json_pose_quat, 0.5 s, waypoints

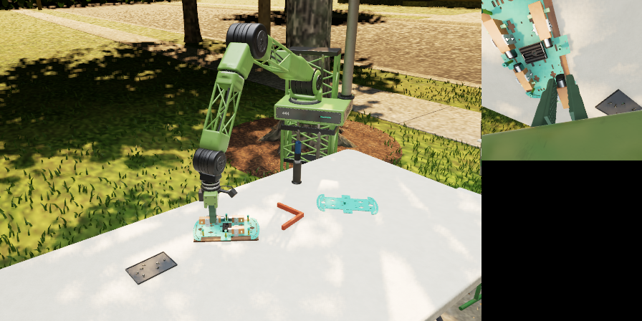R 971 -102 840, 0 0 -100, 92 38 0, 18. Base. Camera 2073 487 1641, -84 -36 -41, -38 92 -2
{"arm": {"position": [0.971, -0.102, 0.840], "rotation": [0.001, 0.556, 0.831, 0.001], "gripper": 0.018}, "base": [0.000, 0.000, 0.000]}

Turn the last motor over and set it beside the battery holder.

{"arm": {"rotation": [0.000, 0.556, 0.831, 0.001], "gripper": 0.008}, "base": [-0.018, 0.012, 0.007]}
